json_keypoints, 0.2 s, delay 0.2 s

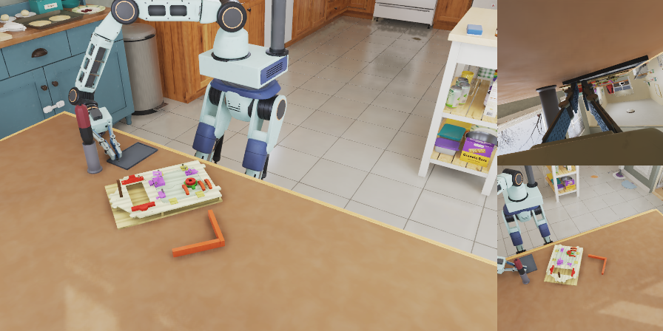R 539 -127 25, 31 87 -39, -94 34 0, 10. Base. Camera 1338 923 773, -71 -46 -54, -54 84 0
{"arm": {"points": [501.6, -231.3, 71.8, 553.4, -132.5, 25.2, 525.1, -122.2, 25.4]}, "base": [0.0, 0.0, 0.000]}

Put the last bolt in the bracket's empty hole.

{"arm": {"points": [502.2, -229.6, 69.8, 554.1, -130.8, 23.2, 525.8, -120.5, 23.4]}, "base": [0.0, 0.1, 0.000]}
